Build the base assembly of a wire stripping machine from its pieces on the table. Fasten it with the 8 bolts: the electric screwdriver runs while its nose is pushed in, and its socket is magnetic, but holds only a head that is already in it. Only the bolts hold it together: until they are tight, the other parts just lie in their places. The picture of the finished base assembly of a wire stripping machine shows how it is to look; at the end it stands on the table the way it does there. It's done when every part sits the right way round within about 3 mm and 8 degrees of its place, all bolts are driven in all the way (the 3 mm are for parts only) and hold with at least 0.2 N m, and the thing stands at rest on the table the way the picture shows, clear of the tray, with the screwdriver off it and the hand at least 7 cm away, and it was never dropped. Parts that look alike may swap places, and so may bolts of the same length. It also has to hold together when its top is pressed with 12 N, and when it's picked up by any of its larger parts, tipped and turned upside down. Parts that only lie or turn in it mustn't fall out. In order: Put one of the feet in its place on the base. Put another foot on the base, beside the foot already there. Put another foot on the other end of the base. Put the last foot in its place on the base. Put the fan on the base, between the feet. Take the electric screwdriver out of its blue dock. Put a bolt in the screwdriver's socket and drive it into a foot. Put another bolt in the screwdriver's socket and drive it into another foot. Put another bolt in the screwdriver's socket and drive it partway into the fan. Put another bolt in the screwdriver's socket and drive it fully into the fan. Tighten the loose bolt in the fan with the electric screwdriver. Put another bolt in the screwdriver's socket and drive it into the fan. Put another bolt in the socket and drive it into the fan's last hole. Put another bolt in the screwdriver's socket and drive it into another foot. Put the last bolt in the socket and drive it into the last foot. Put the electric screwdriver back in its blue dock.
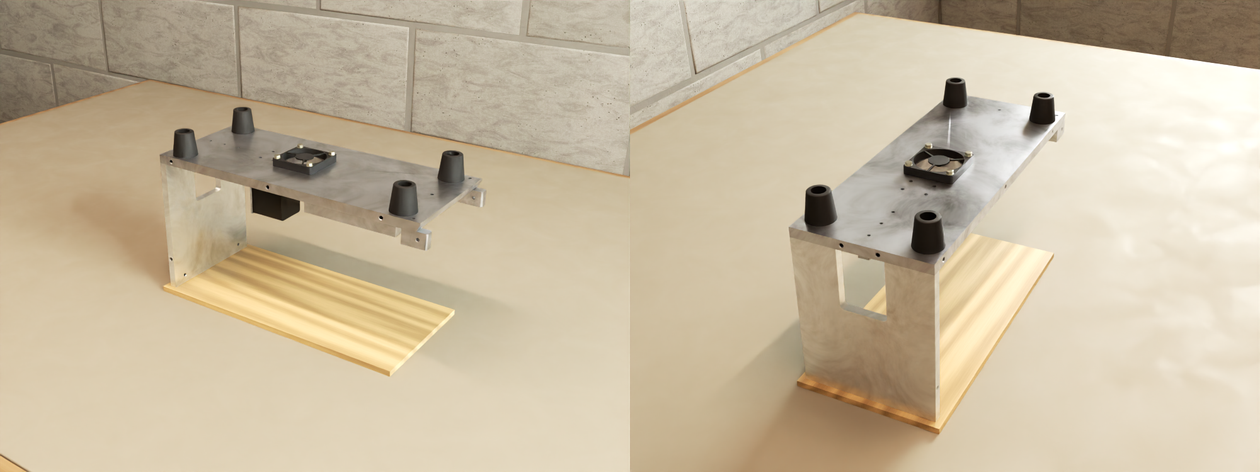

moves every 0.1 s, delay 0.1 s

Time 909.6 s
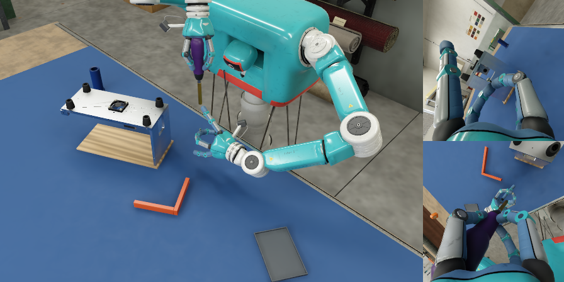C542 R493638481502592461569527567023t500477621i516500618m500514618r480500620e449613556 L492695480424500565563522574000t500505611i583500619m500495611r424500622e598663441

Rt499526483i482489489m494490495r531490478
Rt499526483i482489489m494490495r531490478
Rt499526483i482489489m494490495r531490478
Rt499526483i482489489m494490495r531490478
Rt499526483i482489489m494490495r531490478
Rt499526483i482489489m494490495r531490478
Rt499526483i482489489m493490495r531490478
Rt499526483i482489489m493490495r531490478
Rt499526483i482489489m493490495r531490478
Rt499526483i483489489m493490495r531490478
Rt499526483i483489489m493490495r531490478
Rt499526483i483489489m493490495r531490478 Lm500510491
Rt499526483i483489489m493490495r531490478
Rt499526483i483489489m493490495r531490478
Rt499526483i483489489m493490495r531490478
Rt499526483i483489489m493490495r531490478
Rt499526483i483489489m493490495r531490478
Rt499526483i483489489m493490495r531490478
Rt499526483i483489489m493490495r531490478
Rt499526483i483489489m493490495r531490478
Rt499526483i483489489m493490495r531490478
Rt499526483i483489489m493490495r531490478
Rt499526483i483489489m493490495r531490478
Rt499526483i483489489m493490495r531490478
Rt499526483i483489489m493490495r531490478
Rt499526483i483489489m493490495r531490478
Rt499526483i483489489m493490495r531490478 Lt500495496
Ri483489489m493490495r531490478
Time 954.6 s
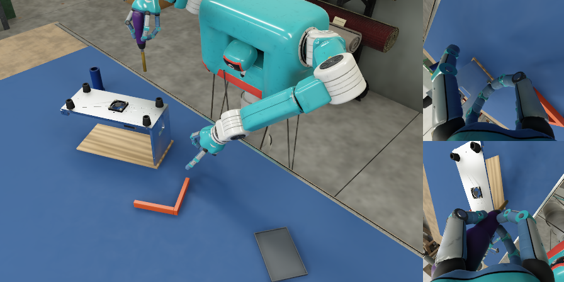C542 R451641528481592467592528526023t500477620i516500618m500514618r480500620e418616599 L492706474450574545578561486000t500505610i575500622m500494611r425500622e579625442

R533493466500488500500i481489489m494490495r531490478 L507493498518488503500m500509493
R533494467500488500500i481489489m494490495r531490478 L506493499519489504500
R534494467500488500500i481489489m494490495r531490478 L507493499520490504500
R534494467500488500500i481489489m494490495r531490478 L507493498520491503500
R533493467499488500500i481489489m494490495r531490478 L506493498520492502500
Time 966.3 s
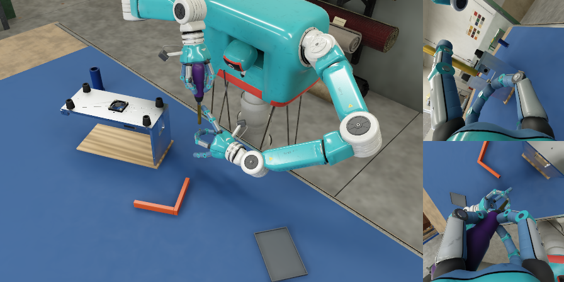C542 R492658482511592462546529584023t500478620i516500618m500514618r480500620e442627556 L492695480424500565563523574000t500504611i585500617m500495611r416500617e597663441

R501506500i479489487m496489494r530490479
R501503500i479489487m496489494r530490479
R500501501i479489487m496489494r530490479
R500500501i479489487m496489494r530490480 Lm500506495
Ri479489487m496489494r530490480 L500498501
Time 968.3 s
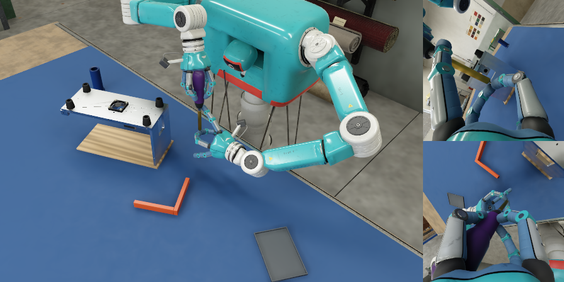C542 R492662482511592462546529584023t500478620i516500618m500514618r480500620e441629556 L492695480424500565563523574000t500505610i585500617m500495610r414500617e597663441

Ri479489487m496489494r530490479
Ri479489487m496489494r530490479 Lm500505496
Ri479489487m496489494r530490479
Ri479489487m496489494r530490479
Ri479489487m496489494r530490479
Ri479489487m496489494r530490479 Lt500498499
Ri479489487m496489494r530490479
Ri479489487m496489494r530490479
Ri479489487m496489494r530490479
Ri479489487m496489494r530490479
Ri479489487m496489494r530490479
Ri479489487m496489494r530490479
Ri479489487m496489494r530490479
Ri479489487m496489494r530490479
Ri479489487m496489494r530490479
Ri479489487m496489494r530490479
Ri479489487m496489494r530490479
Ri479489487m496489494r530490479
Ri479489487m496489494r530490479
Ri479489487m496489494r530490479
Ri479489487m496489494r530490479
Ri479489487m496489494r530490479
Ri479489487m496489494r530490479
Ri479489487m496489494r530490479
Ri479489487m497489494r530490479
Ri479489487m497489494r530490479
Ri479489487m497489494r530490479
Ri479489486m497489494r530490479
Ri479489486m497489494r530490479
Ri479489487m497489494r530490479
Ri479489487m497489494r530490479
Ri479489487m497489494r530490479
Ri479489487m497489494r530490479
Ri479489486m497489494r530490479
Ri479489486m497489494r530490479
Ri479489487m497489494r530490479
Ri479489487m497489494r530490479
Ri479489486m497489494r530490479
Ri479489486m497489494r530490479
Ri479489486m497489494r530490479
Ri479489486m497489494r530490479
Ri479489486m497489494r530490479
Ri479489486m497489494r530490479
Ri479489486m497489494r530490479
Ri479489486m497489494r530490479 Lm500504497
Ri479489486m497489494r530490479
Ri479489486m497489494r530490479
Rt500526482i479489486m497489494r530490479
Ri479489486m497489494r530490479
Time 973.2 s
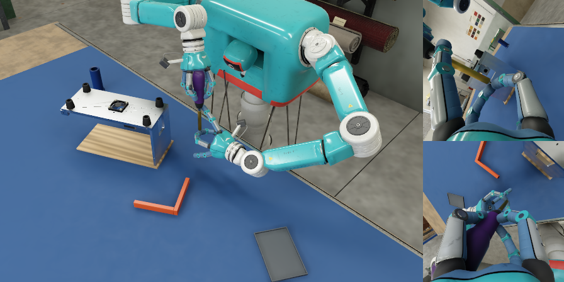C542 R492662482511592462546529584023t500478620i516500618m500514618r480500620e441629556 L492695480424500565563523574000t500505611i585500617m500495610r414500617e597663441

Ri479489486m497489494r530490479
Ri479489486m497489494r530490479
Rt500526483i479489487m497489494r530490479
Ri479489487m497489494r530490479
Ri479489486m497489494r530490479
Ri479489486m497489494r529490479
Ri479489486m497489494r529490479
Ri479489486m497489494r529490479
Ri479489486m497489494r529490479
Ri479489486m497489494r529490479
Ri479489486m497489494r529490479
Ri479489486m497489494r529490479
Ri479489486m497489494r529490479
Ri479489486m497489494r529490479
Ri479489486m497489494r529490479
Ri479489486m497489494r529490479
Ri479489486m497489494r529490479
Ri479489486m497489494r529490479 Lt500497498
Ri479489486m497489494r529490479
Ri479489486m497489494r529490479
Ri479489486m497489494r529490479
Ri479489486m497489494r529490479
Ri479489486m497489494r529490479
Ri479489486m497489494r529490479
Ri479489486m497489494r529490479
Ri479489486m497489494r529490479
Ri479489486m497489494r529490479
Ri479489486m497489494r529490479
Ri479489486m497489494r529490479
Ri479489486m497489494r529490479
Ri479489486m497489494r529490479
Ri479489486m497489494r529490479
Ri479489486m497489494r529490479
Ri479489486m497489494r529490479
Ri478489486m497489494r529490479
Ri478489486m497489494r529490479
Ri478489486m497489494r529490479
Ri478489486m497489494r529490479 Lt500499499m500502499
Ri478489486m497489494r529490479 Lt500501500m500499500
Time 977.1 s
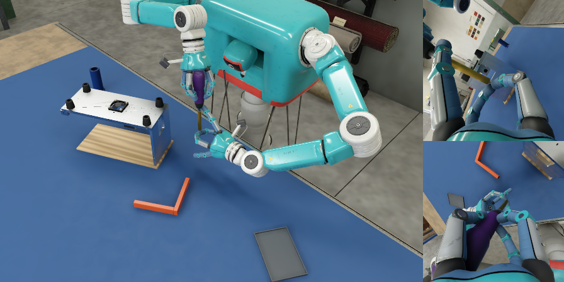C542 R492662482511592462546529584023t500478620i516500618m500514618r480500620e441629556 L492695480424500565563523574000t500505610i585500617m500495610r414500617e597663441

Ri478489486m497489494r529490479 Lt500502500m500498500
Ri478489486m497489494r529490479 Lt500503500m500496500
Ri478489486m497489494r529490479 Lt500504500m500495500
Ri478489486m497489494r529490479 Lt500507500i504500497m500494500r496500497
R500497501i478489486m497489494r529490479 Li507500495m500495501r493500495
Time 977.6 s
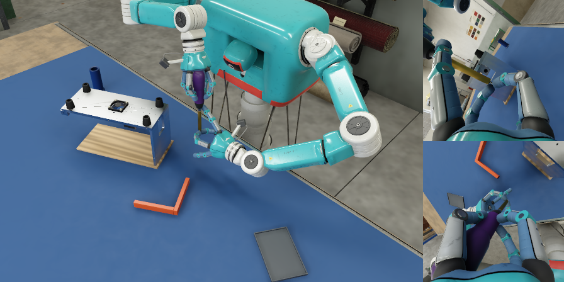C542 R492662482511592462546529584023t500478620i516500618m500514618r480500620e441629556 L491695480424500565563523574005t500509611i585500617m500491610r414500617e597663441

Ri478489486m497489494r529490479 Lt500503501i508500494r492500494
Ri478489486m497489494r529490479 Li507500495r494500495
Ri478489486m497489494r529490479 Li505500496r496500496
Ri478489486m497489494r529490479
Ri478489486m497489494r529490479 Lr498500498
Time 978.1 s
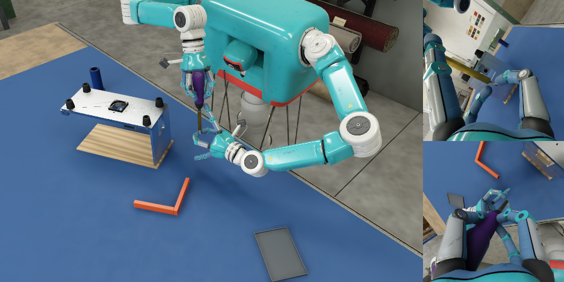C542 R492662482511592462546529584023t500478620i516500618m500514618r480500620e441629556 L491695480424500565563523574013t500513612i595500609m500487611r406500610e597663441

Ri478489486m497489494r529490479
Ri478489486m497489494r529490479
Ri478489486m497489494r529490479
Ri478489486m497489494r529490479
Ri478489486m497489494r529490479
Ri478489486m497489494r529490479
Ri478489486m497489494r529490480
Ri478489486m497489494r529490480
Ri478489486m497489494r529490479
Ri478489486m498489494r529490479
Ri478489486m498489494r529490480
Ri478489486m498489494r529490480
Ri478489486m498489494r529490480
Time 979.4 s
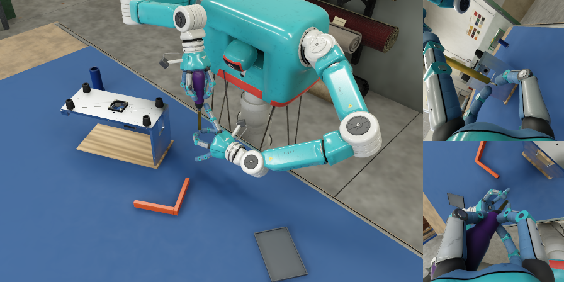C542 R492662482511592462546529584023t500478620i516500618m500514618r480500620e441629556 L491695480424500565563523574013t500513612i596500609m500487611r404500609e597663441

Ri478489486m498489494r529490479
Ri478489486m498489494r529490479
Ri478489486m498489494r529490480
Ri478489486m498489494r529490480
Ri478489486m498489494r529490480 L502498500
Ri478489486m498489494r529490480 L503499499
R500497502i478489486m498489494r529490480 L507498496
R498496503i478489486m498489494r529490480 L511497492
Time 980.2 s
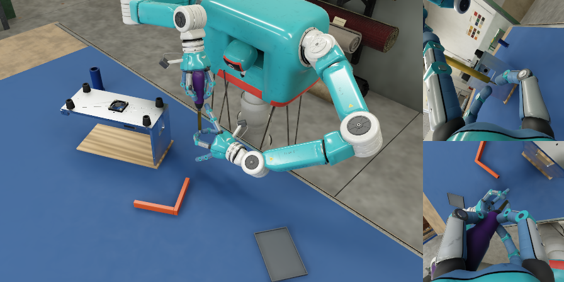C542 R492662482511592462546529584023t500478620i516500618m500514618r480500620e441629556 L493695479424500565563523574013t500513612i596500609m500487611r404500609e598663441

R494494505500502500500i478489486m498489494r529490480 L515496489496500501500
R489491509500504500500i478489486m498489494r529490480 L517495488491501503500
R483486513500507500500i478489486m498489494r529490480 L519491488484502505500
R477481516501511500500i478489486m498489494r529490480 L521489488476503508500
R472474519501514500500i478489486m498489495r529490480 L520486489469505510500
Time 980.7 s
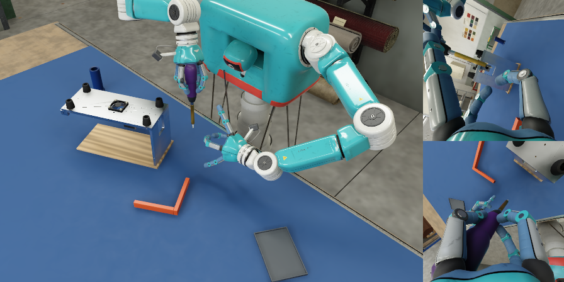C542 R484657487507592462555528578023t500478620i516500618m500514618r480500620e436626561 L502692472425510566562545564013t500513612i596500609m500487611r404500609e607654442

R469470522500517500500i478489486m498489495r529490480 L518484492463507512500
R467470523500519500500i478489486m498489494r529490480 L515483494459510513500
R468472523500519500500i478489486m498489494r529490480 L514481496458512513500
R472477520500517500500i478489486m498489494r529490480 L513481496459515513500
R477484516500514501500i478489486m498489494r529490480 L513481497459518512500
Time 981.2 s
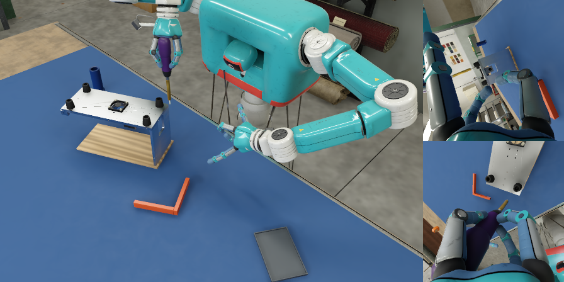C542 R466643499494592462578528556023t500478620i516500618m500514618r480500620e429618574 L511684468432540561551586499013t500513612i596500609m500487611r404500609e615638445

R482493512499511501500i478489486m498489494r529490480 L513481497460521511500
R488502510499507500500i478489486m498489494r529490480 L512481497462523510500
R493508506500504500500i478489486m498489494r529490480 L511480497463525509500
R498510502i478489486m498489494r529490480 L511480498464528508500
R501507501i478489486m498489494r529490480 L512480498466530507500
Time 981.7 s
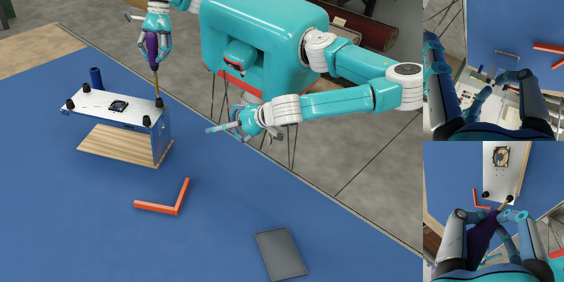C542 R460646503489592462584529545023t500478620i516500618m500514618r480500620e425618579 L517675466447569549514564425013t500513612i596500609m500487611r404500609e618629448

R502504501i478489486m498489494r529490480 L511480498468532505500
Ri478489486m498489494r529490480 L511480499469534504500
R501499501i478489486m498489494r529490480 L511481499471535503500
Ri478489486m498489494r529490480 L512481499473536501500
Ri478489486m498489494r529490480 L512481499475538499500e487489497
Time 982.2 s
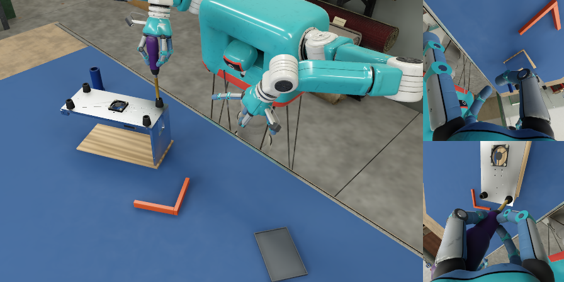C542 R460647503489592462584529546023t500478620i516500618m500514618r480500620e425619579 L524666464467589530453512413013t500513612i596500609m500487611r404500609e614624447

Ri478489486m498489494r529490480e499501499 L512481499477540497500
Ri478489486m498489494r529489480 L511481500479541495500
Ri478489486m498489494r529489480 L511484500482540494500
Ri478489486m498489494r529489480 L512487500484538493500
Ri478489486m498489494r529489480 L512490501487533494500
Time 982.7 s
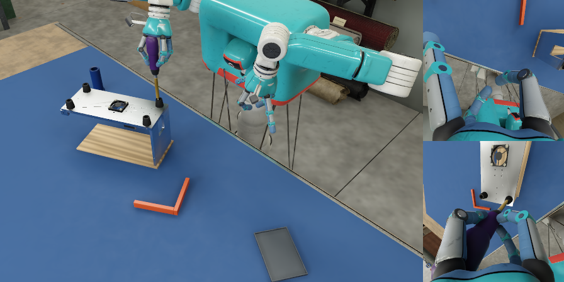C542 R460648503489592462584529546023t500478620i516500618m500514618r480500620e425620578 L531658463491599510405495469013t500513612i596500609m500487611r404500609e605620445

Ri478489486m498489494r529489480 L511494501491526494500
Ri478489486m498489494r529489480 L509497500494518495500
Ri478489486m498489494r529489480 L506499500496511497500
Ri478489486m498489494r529489480 L504500501498506499500
Ri478489486m498489494r529489480
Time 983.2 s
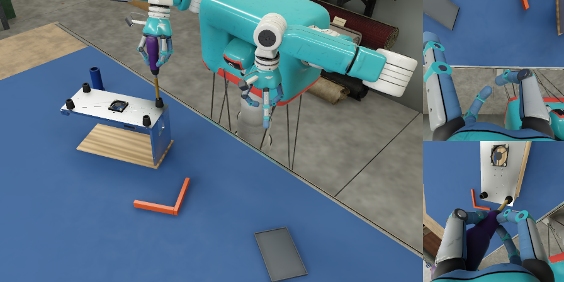C542 R460647503489592462584529546023t500478620i516500618m500514618r480500620e425620578 L535657462500600500400500501013t500513612i596500609m500487611r404500609e604619445

Ri478489486m498489494r529489480
Ri478489486m498489494r529489480
Ri478489486m498489494r529489480
Ri478489486m498489494r529489480
Ri478489486m498489494r529489480
Ri478489486m498489494r529489480
Ri478489486m498489494r529489480
Ri478489486m498489494r529489480
Ri478489486m498489494r529489480
Ri478489486m498489494r529489480
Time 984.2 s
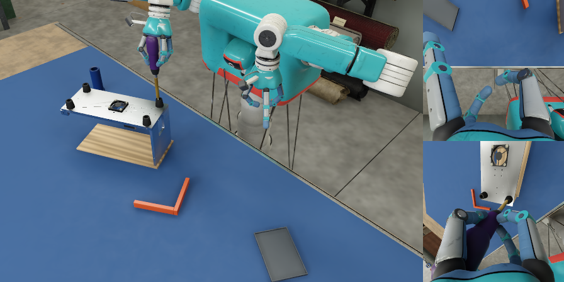C542 R460647503489592462584529546023t500478620i516500618m500514618r480500620e425620578 L535657462500600500400500501013t500513612i596500609m500487611r404500609e604619445

Ri478489486m498489494r529489480
Ri478489486m498489494r529489480
Ri478489486m498489494r529489480
Ri478489486m498489494r529489480
Ri478489486m498489494r529489480
Ri478489486m498489494r529489480
Ri478489486m498489494r529489480
Ri478489486m498489494r529489480
R502498501i478489486m498489494r529489480
R502499501i478489486m498489494r529489480
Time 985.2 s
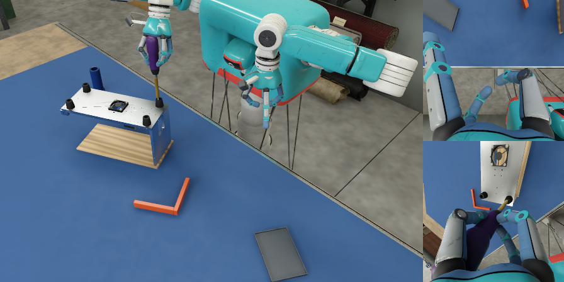C542 R460648503489592462584529546023t500478620i516500618m500514618r480500620e425620578 L535657462500600500400500501013t500513612i596500609m500487611r404500609e604619445

R502500501i478489486m498489494r529489480
R502500501i478489486m498489494r529489480
R501500501i478489486m498489494r529489480
R501500501i478489486m498489494r529489480
R500501501i478489486m498489494r529489480
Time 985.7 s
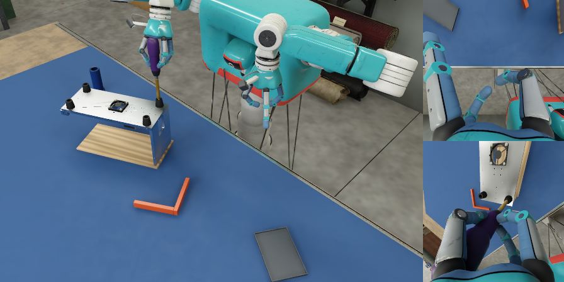C542 R461649503489592462584529546023t500478620i516500618m500514618r480500620e425620578 L535657462500600500400500501013t500513612i596500609m500487611r404500609e604619445

R501501501i478489486m498489494r529489480
R501500501i478489486m498489494r529489480
R501500501i478489486m498489494r529489480
R501500501i478489486m498489494r529489480
R500500500i478489486m498489494r529489480
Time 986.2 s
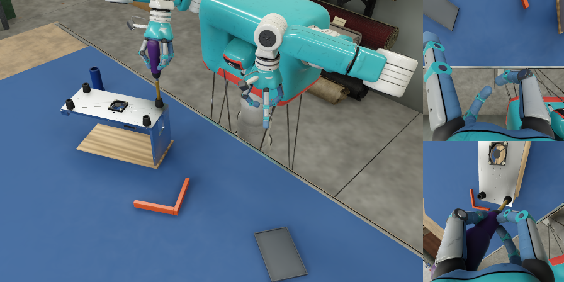C542 R461651503489592462584529546023t500478620i516500618m500514618r480500620e424621578 L535657462500600500400500501013t500513612i596500609m500487611r404500609e604619445

R500500500i478489486m498489494r529489480
R501499501i478489486m498489494r529489480
R502498501i478489486m498489494r529489480
R502498501i478489486m498489494r529489480
R502498502i478489486m498489494r529489480
